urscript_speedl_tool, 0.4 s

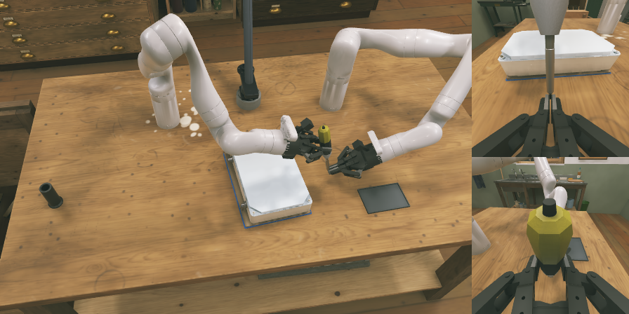R 263 932 769, 91 35 21, 23 -1 -97, 32. L 334 1073 782, -89 45 -13, -14 0 99, 2. Camera 1131, 0 79 61, 100 0 0

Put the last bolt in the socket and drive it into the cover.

speedl(in_tool([-0.009, -0.002, 0.009, 0.00, 0.00, 0.00]), a=5) # right
rq_move(255) # right
speedl(in_tool([0.000, 0.000, 0.000, 0.00, 0.00, 0.00]), a=5) # left
rq_move(254) # left
